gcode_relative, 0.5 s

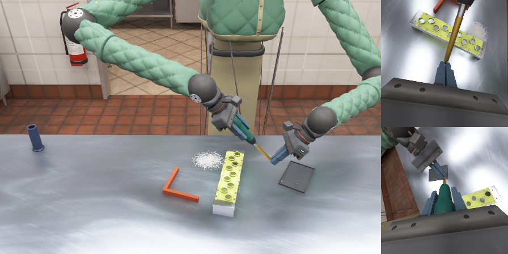R 701 -62 238, 2 67 -75, 90 -33 -27, 34. L 701 52 120, 1 -62 -79, -100 0 0, 2. Base. Camera 1618 -223 877, -83 -1 -56, -1 100 0

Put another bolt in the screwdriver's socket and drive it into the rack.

T1 G91 G1 X-0.5 Y5.0 Z-6.1 A0.0 B0.0 C0.0 S0.0
T2 G91 G1 X-0.3 Y-0.7 Z0.3 A0.2 B0.1 C0.0 S0.0
